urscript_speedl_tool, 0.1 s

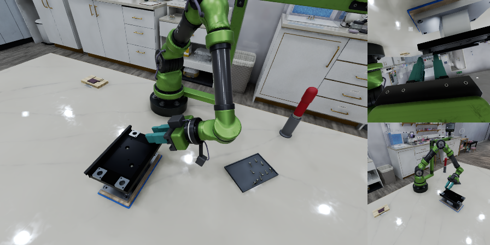R -65 385 372, -83 46 32, -39 -6 -92, 26. Camera 500, 4 67 74, 100 -6 0

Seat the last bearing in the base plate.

speedl(in_tool([0.008, -0.002, 0.005, 0.00, 0.00, 0.00]), a=5)
rq_move(255)
